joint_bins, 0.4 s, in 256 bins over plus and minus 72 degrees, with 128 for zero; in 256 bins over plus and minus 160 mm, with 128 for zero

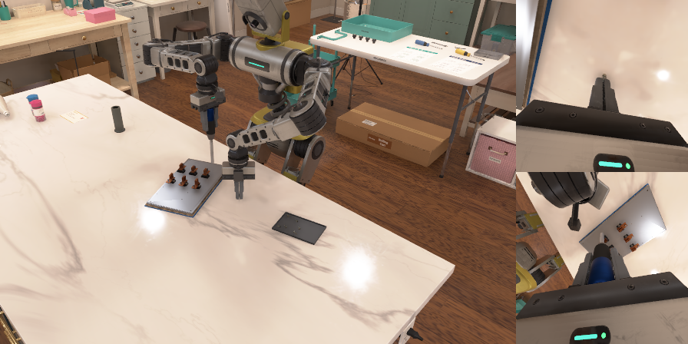R joints 96 15 -84 105 -83 95 4, 359 11 1000, 1 1 -100, 100 -5 1, 31. L joints 89 34 -123 114 -111 64 -50, 360 143 773, 7 7 -100, -68 73 0, 2. Torso joints 391. Base. Camera 1246 1035 1683, -62 -56 -54, -67 74 0

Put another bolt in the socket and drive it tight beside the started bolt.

128 128 128 128 128 128 128 0 131 139 133 131 139 123 119 0 128 128 128 128
